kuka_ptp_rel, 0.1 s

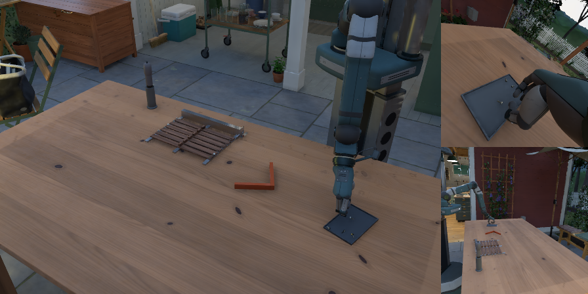R joints -45 62 103 -24 16, 446 421 28, -8 16 -98, 85 53 2, 5, tips 17 33 107, 18 61 108, 7 43 74. Torso joints 711. Base. Camera 1239 1015 880, -43 -71 -55, -85 52 -1

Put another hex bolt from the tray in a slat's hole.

PTP_REL {A1 -0.23, A2 0.40, A3 -0.40, A4 0.01, A5 0.17}
GRIP(3.9)
SET_thumb({thumb_x -0.1, thumb_y 0.9, thumb_z 0.8})
